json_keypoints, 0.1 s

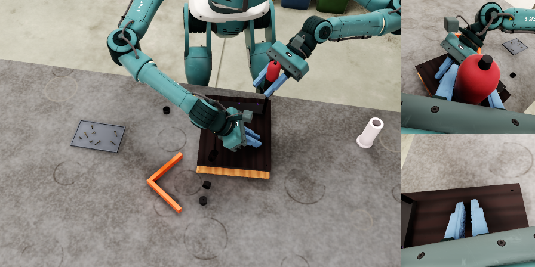R 555 -17 830, 3 73 -68, 100 -3 1, 11. L 472 1 968, 49 -73 -48, -83 -56 0, 34. Base. Camera 1154 -239 1830, -54 6 -84, 10 100 0
{"right": {"points": [550.7, -104.4, 912.1, 539.2, -16.3, 830.0, 570.5, -17.4, 830.4]}, "left": {"points": [412.9, 87.7, 1026.2, 449.3, -14.6, 968.5, 494.2, 15.8, 968.4]}, "base": [0.0, 0.0, 0.000]}

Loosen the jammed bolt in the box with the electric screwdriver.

{"right": {"points": [550.2, -103.8, 908.6, 538.2, -16.4, 825.7, 569.6, -17.5, 825.9]}, "left": {"points": [409.5, 89.4, 1027.4, 456.6, -6.3, 970.4, 481.5, 10.6, 970.7]}, "base": [0.1, -0.1, 0.000]}
